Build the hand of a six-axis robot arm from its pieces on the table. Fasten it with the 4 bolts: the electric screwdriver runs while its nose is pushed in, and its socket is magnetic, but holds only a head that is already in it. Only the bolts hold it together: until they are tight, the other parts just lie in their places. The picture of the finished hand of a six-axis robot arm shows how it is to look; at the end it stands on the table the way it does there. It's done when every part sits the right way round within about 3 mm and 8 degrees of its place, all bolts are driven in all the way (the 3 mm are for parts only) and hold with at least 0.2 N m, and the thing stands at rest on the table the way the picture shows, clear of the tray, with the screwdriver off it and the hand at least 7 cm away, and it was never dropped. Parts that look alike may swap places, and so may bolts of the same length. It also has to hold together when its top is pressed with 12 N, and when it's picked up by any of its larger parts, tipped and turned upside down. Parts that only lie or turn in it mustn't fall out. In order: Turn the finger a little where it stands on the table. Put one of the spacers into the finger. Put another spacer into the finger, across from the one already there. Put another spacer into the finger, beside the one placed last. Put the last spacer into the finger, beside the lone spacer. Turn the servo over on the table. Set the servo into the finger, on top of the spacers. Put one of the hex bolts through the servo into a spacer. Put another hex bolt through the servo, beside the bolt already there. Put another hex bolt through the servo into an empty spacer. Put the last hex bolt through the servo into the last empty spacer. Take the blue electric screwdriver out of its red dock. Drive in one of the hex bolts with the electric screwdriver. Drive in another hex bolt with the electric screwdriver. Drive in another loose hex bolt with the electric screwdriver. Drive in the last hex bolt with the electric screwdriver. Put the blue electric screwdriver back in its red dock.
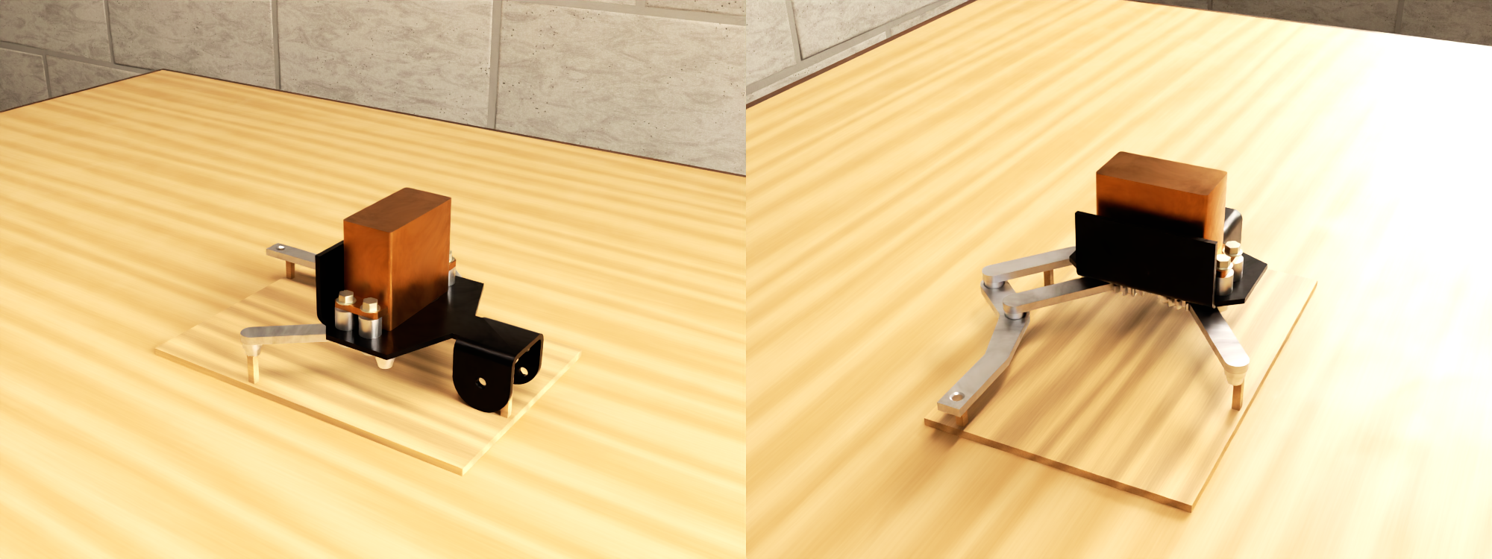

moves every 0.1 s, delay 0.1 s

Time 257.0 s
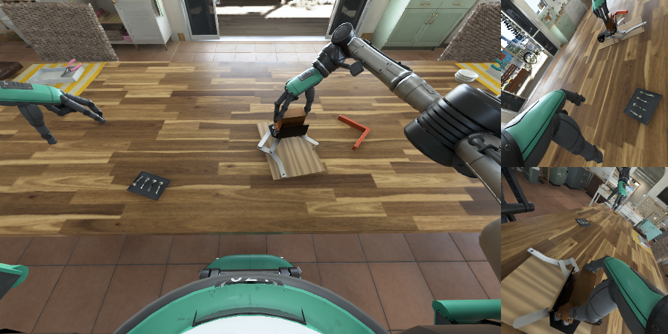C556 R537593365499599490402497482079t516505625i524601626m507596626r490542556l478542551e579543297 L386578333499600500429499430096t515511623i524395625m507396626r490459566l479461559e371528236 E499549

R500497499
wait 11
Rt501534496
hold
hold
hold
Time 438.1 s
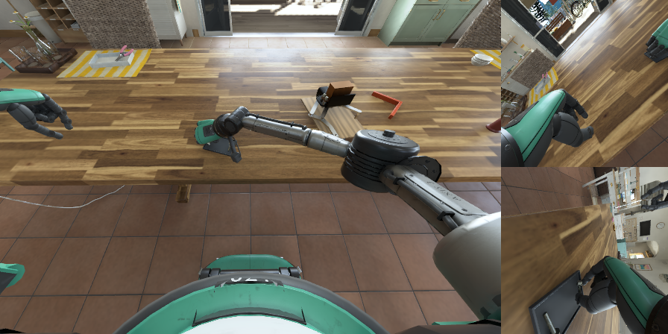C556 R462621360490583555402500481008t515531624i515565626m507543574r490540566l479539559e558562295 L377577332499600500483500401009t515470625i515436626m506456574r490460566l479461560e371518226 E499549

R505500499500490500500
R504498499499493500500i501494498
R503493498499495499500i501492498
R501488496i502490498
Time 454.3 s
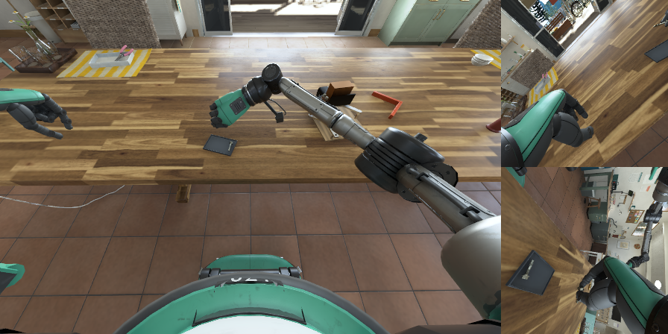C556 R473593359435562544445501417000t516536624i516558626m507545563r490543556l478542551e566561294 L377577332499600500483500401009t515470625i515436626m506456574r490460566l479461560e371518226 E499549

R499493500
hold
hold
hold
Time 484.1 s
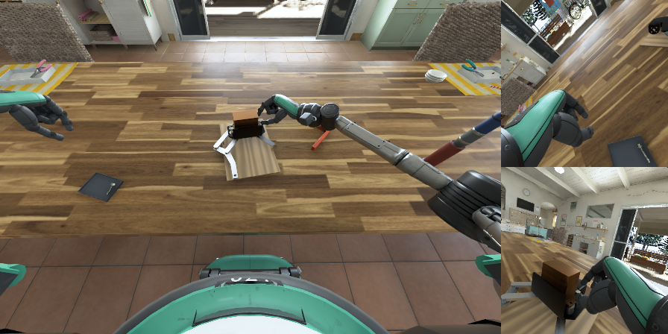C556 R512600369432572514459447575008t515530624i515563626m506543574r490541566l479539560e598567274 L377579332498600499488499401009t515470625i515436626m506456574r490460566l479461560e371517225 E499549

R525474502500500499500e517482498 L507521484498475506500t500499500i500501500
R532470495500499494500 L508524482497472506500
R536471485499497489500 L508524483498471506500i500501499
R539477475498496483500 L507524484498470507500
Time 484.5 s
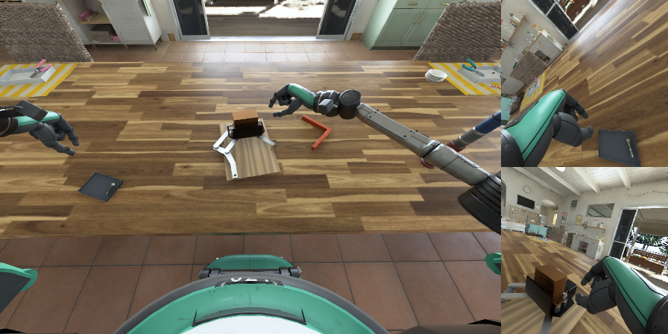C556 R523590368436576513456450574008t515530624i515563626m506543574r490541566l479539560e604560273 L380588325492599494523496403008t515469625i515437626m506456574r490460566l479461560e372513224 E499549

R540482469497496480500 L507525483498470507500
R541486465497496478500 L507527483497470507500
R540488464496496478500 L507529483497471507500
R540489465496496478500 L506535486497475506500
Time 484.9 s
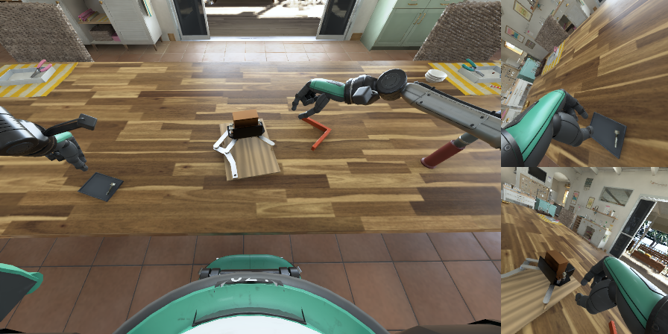C556 R540583355458591508441466573008t515530624i515563626m506543574r490541566l479539560e617545264 L382598318486598487560498420007t515469625i515437625m506456574r490460566l479461560e371519229 E499549

R539490466497495478500 L504539489497481505500
R538490467497495478500 L502535494498489503500
R536490468497496479500 L501525498
R529492475497497484500 L500513499
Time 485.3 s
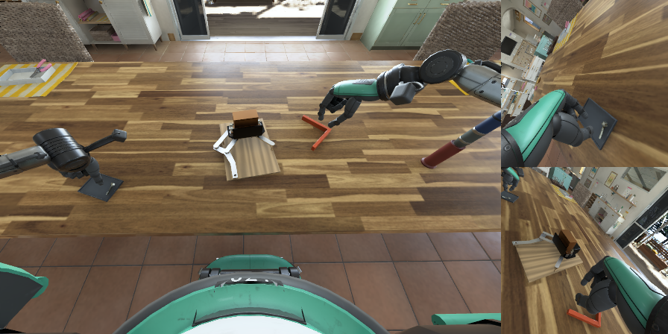C556 R557580341487599502430489571008t515530624i515563626m506543574r490541566l479539560e623536253 L383612314484597482577501436007t515469625i515437625m506456574r490460566l479461560e371533236 E499549

R520495482498497489500
R510497491498498494500
hold
hold
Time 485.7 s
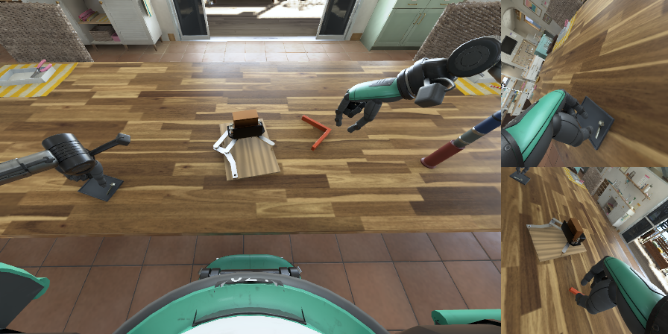C556 R565578335500600500428500569008t515530624i515563626m506543574r490541566l479539560e625533247 L383614314484597482577501436007t515469625i515437625m506456574r490460566l479461560e371535237 E499549

hold
hold
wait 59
L504503503
L509507506500501500500
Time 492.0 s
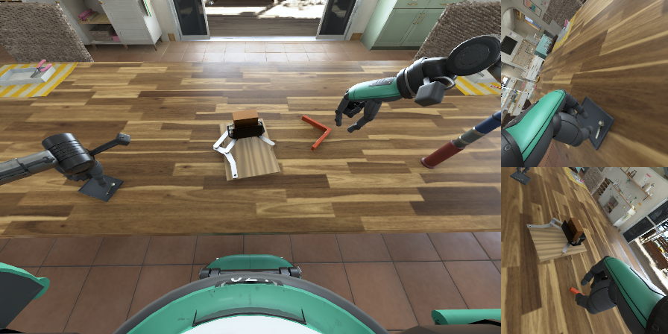C556 R565578335500600499428501569008t515530624i515563626m506543574r490541566l479539560e625533247 L383614314484597482577501436007t515469625i515437625m506456574r490460566l479461560e371535237 E499549

L510510507
L508511506
L504510503
L500508501500499500500
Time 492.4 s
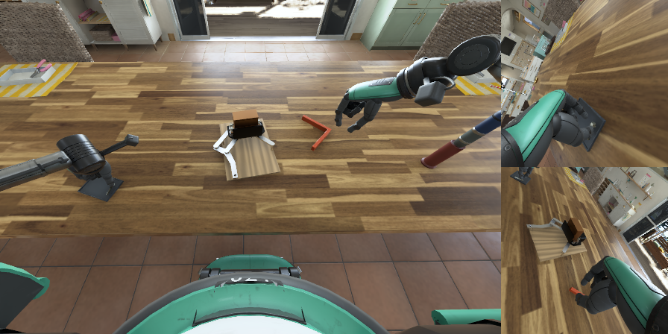C556 R565578335500600499428501569008t515530624i515563626m506543574r490541566l479539560e625533247 L387618317484597482576500435007t515469625i515437625m506456574r490460566l479461560e372540240 E499549

L497505500500497500500
L496502501500495500500
L495500501500494500500
L495500501500493500500
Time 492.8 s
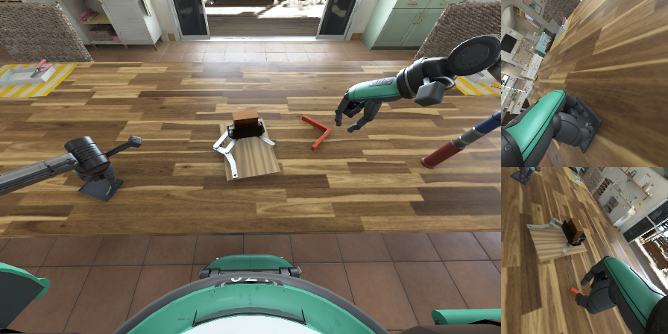C556 R565578335500600499428501569008t515530624i515563626m506543574r490541566l479539560e625533248 L386620317485597481578500438007t515469625i515437625m506456574r490460566l479461560e373542241 E499549

L495499500500493500500
L496499500500493500500
L497495499
L498489497500498500500
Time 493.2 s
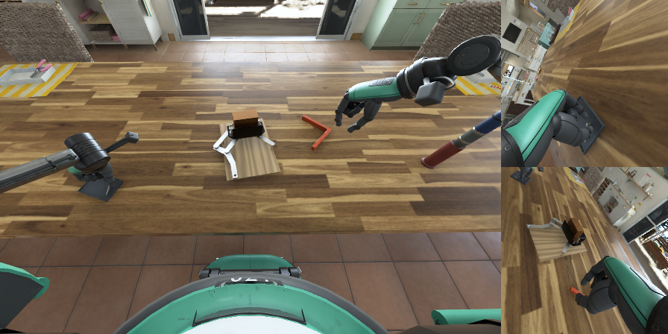C556 R565578335500600499428501569008t515530624i515563626m506543574r490541566l479539560e625533247 L384620317487597480584500446007t515469625i515437625m506456574r490460566l479461560e373544242 E499549

L496485494
L493486491
L494491492
hold
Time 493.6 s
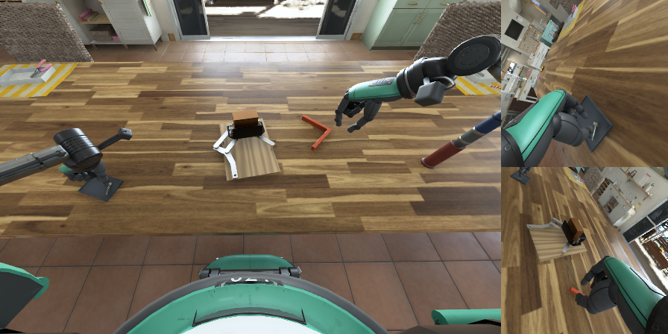C556 R565578335500600499428501569008t515530624i515563626m506543574r490541566l479539560e625533247 L382615315487597480585500447007t515469625i515437625m506456574r490460566l479461560e372539240 E499549

hold
L500500500
hold
hold
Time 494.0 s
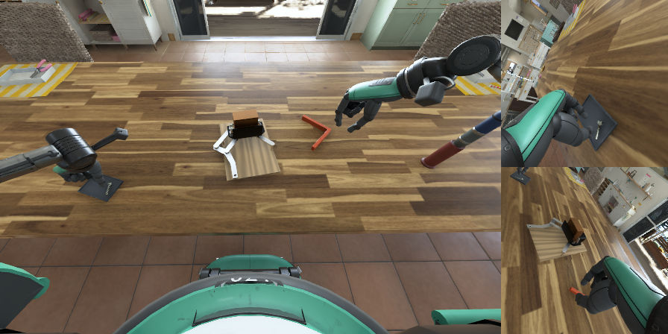C556 R565578335500600499428501569008t515530624i515563626m506543574r490541566l479539560e625533247 L382614314487597479585500447007t515469625i515437625m506456574r490460566l479461560e372538239 E499549

hold
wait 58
L503504501500496500500
L506511503500491500500
L506515504500491500500
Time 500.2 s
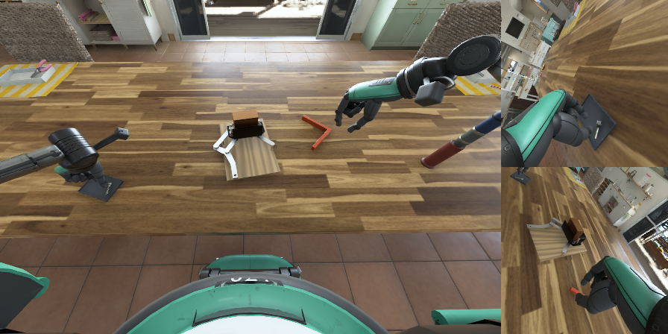C556 R565578335500600499428501569008t515530624i515563626m506543574r490541566l479539560e625533248 L382615315488597479587500450007t515469625i515437625m506456574r490460566l479461560e372539240 E499549

L503515503500495500500
L501510501
L500505500
hold
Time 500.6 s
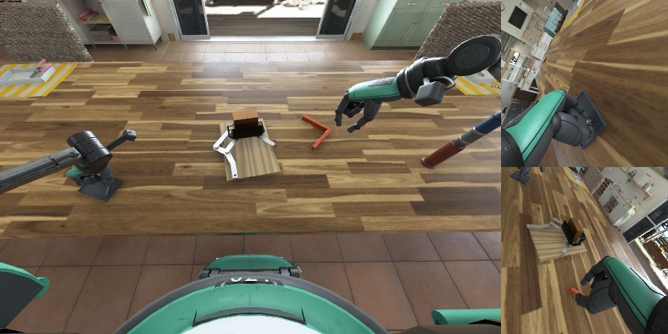C556 R565578335500600499428501569008t515530624i515563626m506543574r490541566l479539560e625533247 L384620315489597478590500456007t515469625i515437625m506456574r490460566l479461560e373545243 E499549

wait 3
L500500499
L500501499
L500503500
L500503500500499500500
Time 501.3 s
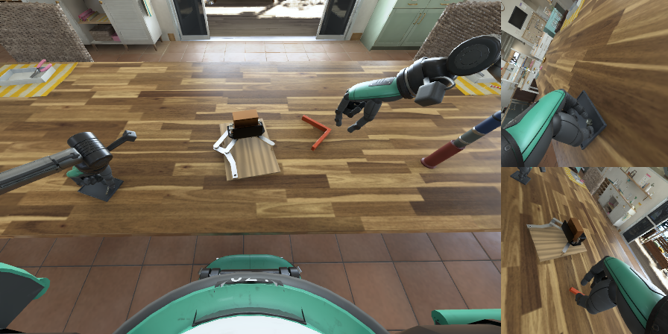C556 R565578335500600499428501569008t515530624i515563626m506543574r490541566l479539560e625533247 L383621315489597478590500456007t515469625i515437625m506456574r490460566l479461560e373545243 E499549

L500500500500500500500
hold
Lt501501500
hold
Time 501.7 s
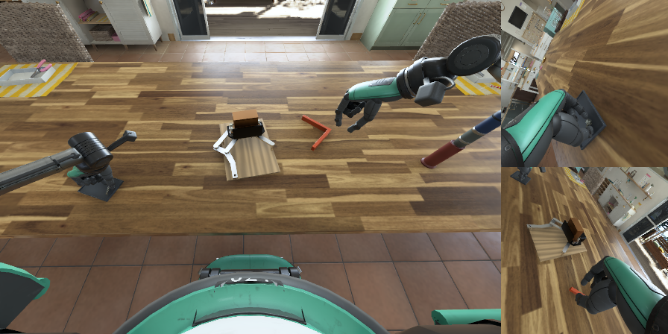C556 R565578335500600499428501569008t515530624i515563626m506543574r490541566l479539560e625533247 L383621315489597478590500456007t515469624i515437625m506456574r490460566l479461560e373546243 E499549

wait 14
Lt500496500i500503500
L500500500500499500500t500495500i500504500
Lt500495500
Lt500495500i500504500
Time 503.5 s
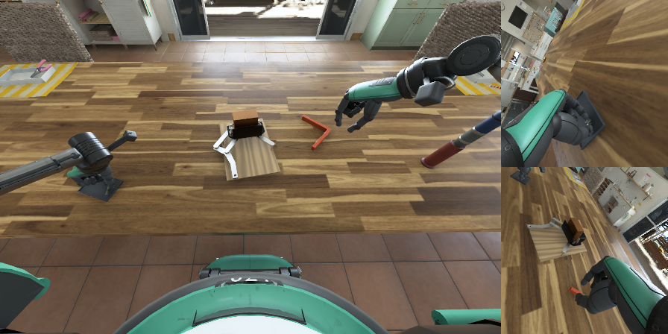C556 R565578335500600499428501569008t515530624i515563626m506543574r490541566l479539560e625533248 L383621315489597478590500457003t515466624i516440625m506456574r490460566l479461560e373546243 E499549

Lt501500500i500501500
Lt501496499i501504499l500500499
Lt501491497i501508497m500500497r500500497l500500497
Lt501490497i501509497
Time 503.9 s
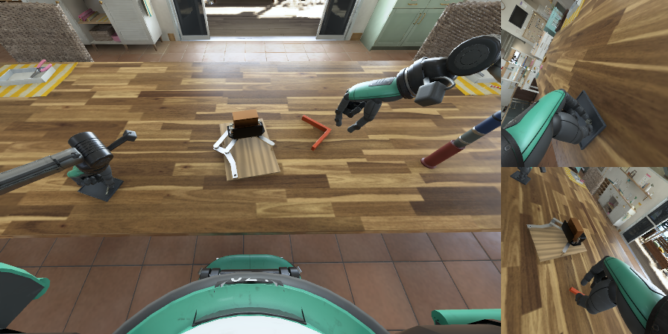C556 R565578335500600499428501569008t515530624i515563626m506543574r490541566l479539560e625533248 L383621315489597478590500457001t515465625i516442625m506456574r490460566l479461559e374546243 E499549

Lt501489497i501509497m500500497r500500497l501500497
Lm500500497r500500497
Lt501490497m500500497r500500497l501499498
Lm500500497r500500497l500500498
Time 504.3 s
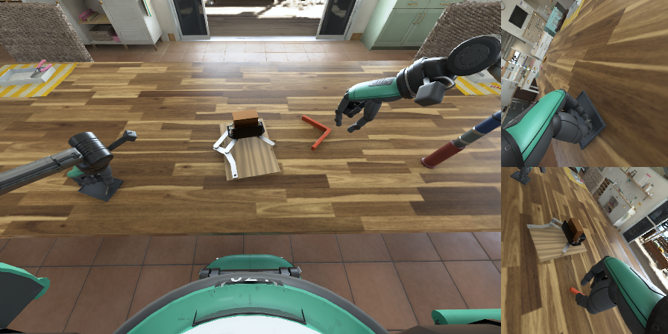C556 R565578335500600499428501569008t515530624i515563626m506543574r490541566l479539560e625533248 L383621315489597478590500457000t515463624i516442625m506456569r490460561l480461555e374546243 E499549

Lm500500497r500500497l500500498
Lm500500497l500500498
Lm500500497r500499498
Lm500500497l500499499
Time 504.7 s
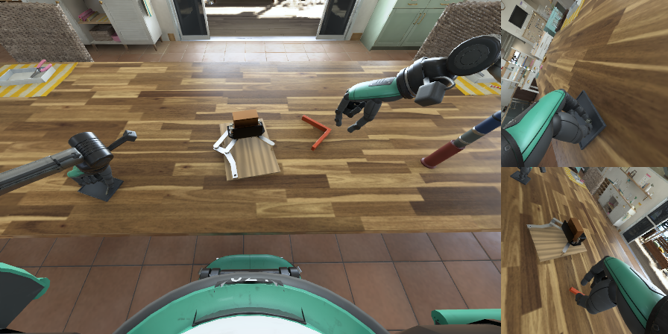C556 R565578335500600499428501569008t515530624i515563626m506543574r490541566l479539560e625533248 L383621315489597478590500457000t515463624i516442625m507456565r490460558l479460553e374546243 E499549

Lm500499498r499499498
Ll500499499
Lr500499499
Lr500498499l500499499
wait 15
L500495500
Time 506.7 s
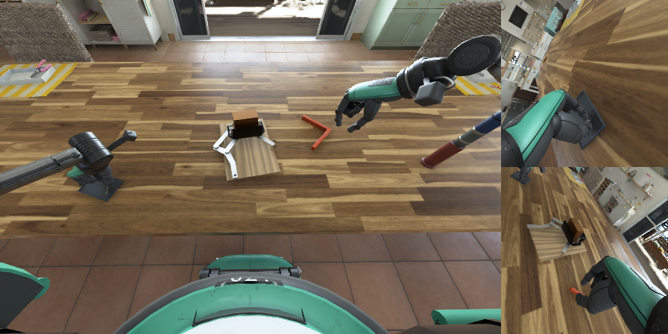C556 R565578335500600499428501569008t515530624i515563626m506543574r490541566l479539560e625533247 L383621315489597478590500457000t515463624i516442625m507455563r490457556l478458551e374546243 E499549

L500486499
L502476500500504500500
L506471500500510500500
L511474501500518500500
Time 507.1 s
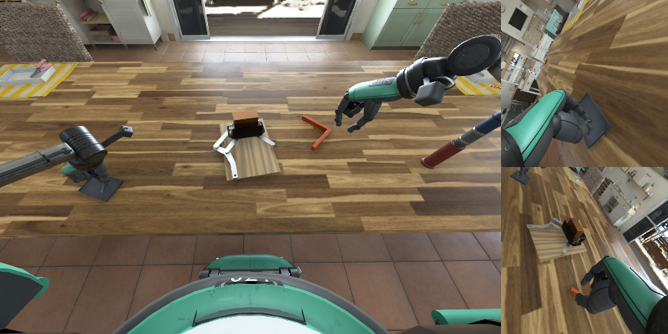C556 R565578335500600499428501569008t515530624i515563626m506543574r490541566l479539560e625533247 L384615315489597479589500454000t515463624i516442625m507455563r490457556l478458551e373543242 E499549

L515484502500525500500
L517494502500529500500
L518500502500531500500
L519502502500531500500
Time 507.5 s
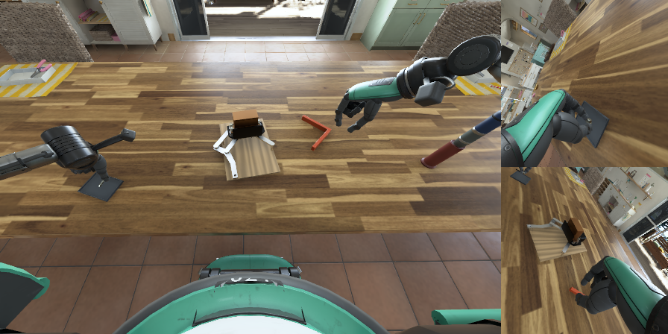C556 R565578335500600499428501569008t515530624i515563626m506543574r490541566l479539560e625533247 L390609316482597484567501426000t515463624i516442625m507455563r490457556l478458551e371535238 E499549

L519502502500531500500
L518502502500532499500
L518502502500532499500
L517502502501531499500
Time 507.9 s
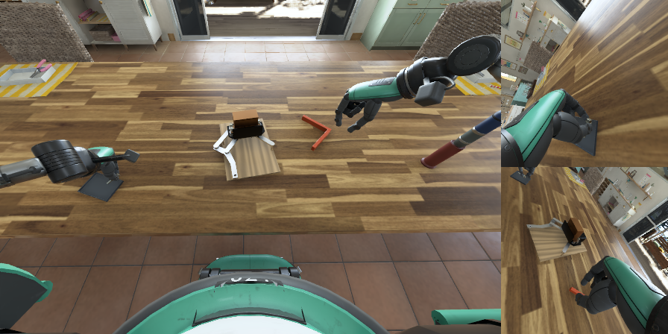C556 R565578335500600499428501569008t515530624i515563626m506543574r490541566l479539560e625533247 L397610317476597493529500404000t515463624i516442625m507455563r490457556l478458551e370528234 E499549

L518502502501531499500
L517502501500531499500
L517502502500532500500
L516501502500532500500
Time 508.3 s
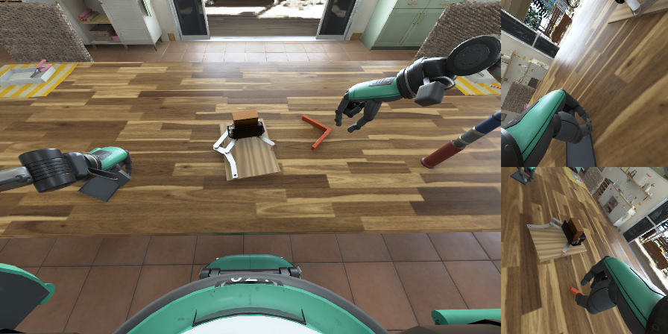C556 R565578335500600499428501569008t515530624i515563626m506543574r490541566l479539560e625533248 L405611318475597503485500401000t515463624i516442625m507455563r490457556l478458551e371522231 E499549

L517501502500531499500
L516501502500531499500
L516502501500531499500
L516502502500530499500
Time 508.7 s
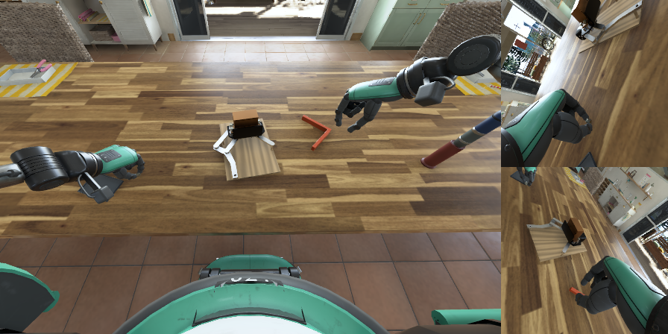C556 R565578335500600499428501569008t515530624i515563626m506543574r490541566l479539560e625533248 L412612319479597513444499417000t515463624i516442625m507455563r490457556l478458551e371519232 E499549

L515501503500528499500
L514501503501527500500
L515501502501529500500
L517501502500531499500
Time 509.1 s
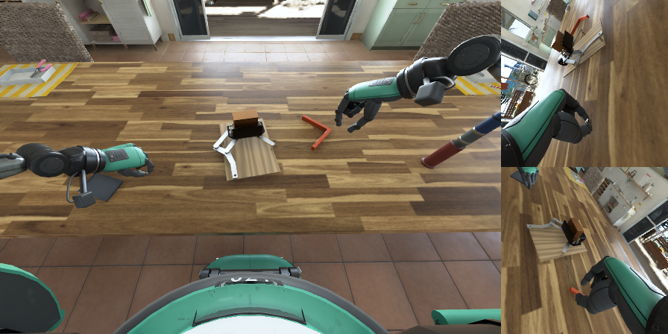C556 R565578335500600499428501569008t515530624i515563626m506543574r490541566l479539560e625533247 L418612320485597520416499445000t515463624i516442625m507455563r490457556l478458551e371520235 E499549

L518501502500532499500
L517502502500532500500
L517502503500532500500
L516501504500531500500
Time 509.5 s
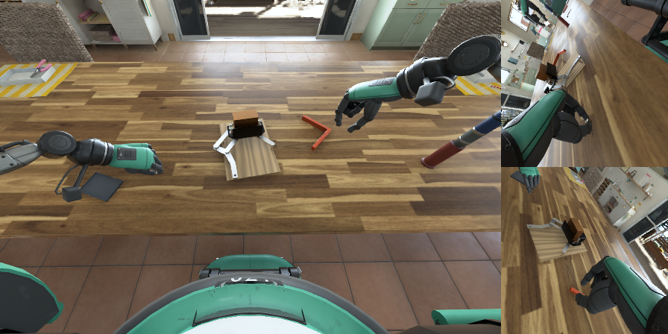C556 R565578335500600499428501569008t515530624i515563626m506543574r490541566l479539560e625533247 L425613321496597524401499486000t515463624i516442625m507455563r490457556l478458551e371535237 E499549

L516502503500530500500
L515504503500527500500
L510510502500519500500
L505515501499510501500
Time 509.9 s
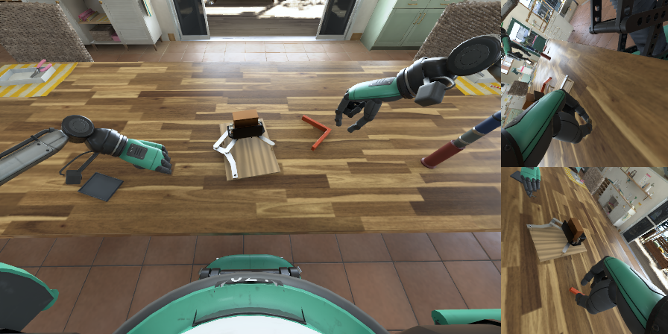C556 R565578335500600499428501569008t515530624i515563626m506543574r490541566l479539560e625533247 L432614322506597524403500526000t515463624i516442625m507455563r490457556l478458551e376553243 E499549

L501517500499504501500
L501514499
L500508499
hold
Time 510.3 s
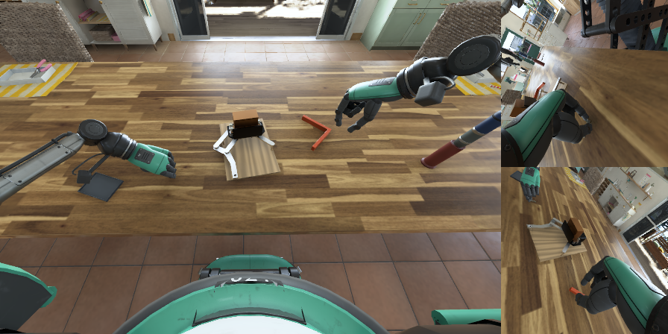C556 R565578335500600499428501569008t515530624i515563626m506543574r490541566l479539560e625533247 L433621322507597522405499532000t515463624i516442625m507455563r490457556l478458551e379559246 E499549

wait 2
Li502509497
L500500500
L500501500
L499502500
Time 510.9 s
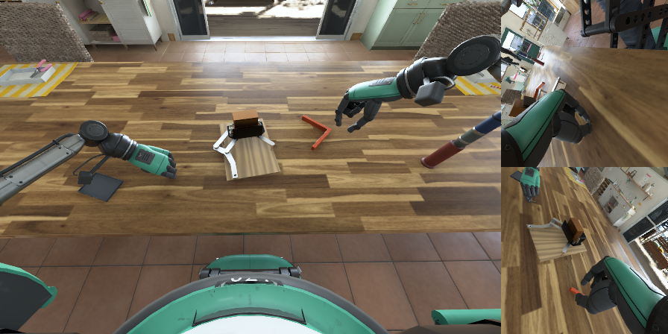C556 R565578335500600499428501569008t515530624i515563626m506543574r490541566l479539560e625533247 L433621322507597523405499532000t515463624i517442625m507455563r490457556l478458551e379559246 E499549

L499503500
L500503500
L500503500t502491497
L500500500
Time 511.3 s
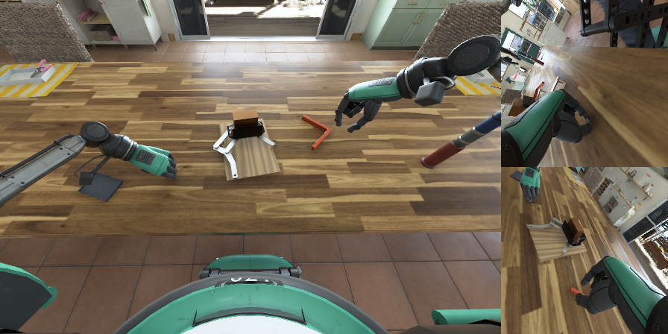C556 R565578335500600499428501569008t515530624i515563626m506543574r490541566l479539560e625533248 L432622322507597523405499532000t515463624i517442625m507455563r490457556l478458551e379559246 E499549

hold
hold
hold
hold
hold
